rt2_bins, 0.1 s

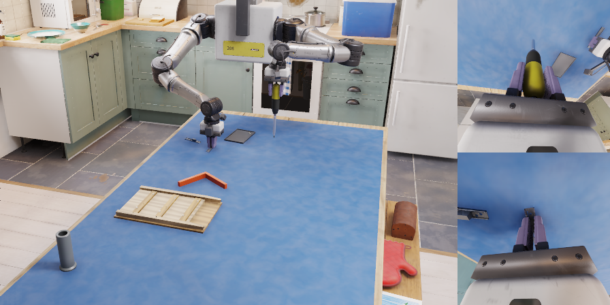R 510 -22 17, -1 0 -100, 1 100 0, 7. L 480 250 270, 5 0 -100, 3 -100 1, 32. Base. Camera 2413 642 877, -87 -27 -41, -30 96 0

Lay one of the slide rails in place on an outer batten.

0 128 128 131 128 128 128 255 128 128 128 128 128 128 255 128 128 128
